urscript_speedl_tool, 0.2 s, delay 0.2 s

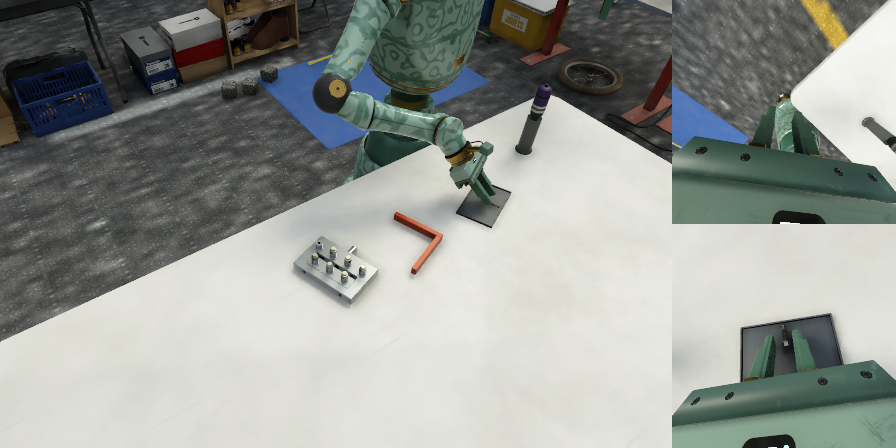R 391 878 900, 61 71 -34, -48 0 -88, 24. L 785 644 1426, 0 100 1, -41 1 -91, 24. Base. Camera 911, 0 74 67, 100 0 0

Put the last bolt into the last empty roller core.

speedl(in_tool([-0.014, 0.000, 0.017, 0.00, 0.00, 0.00]), a=5) # right
rq_move(198) # right
speedl(in_tool([0.000, 0.000, 0.000, 0.00, 0.00, 0.00]), a=5) # left
rq_move(199) # left
set_base([0.000, 0.000, 0.00])
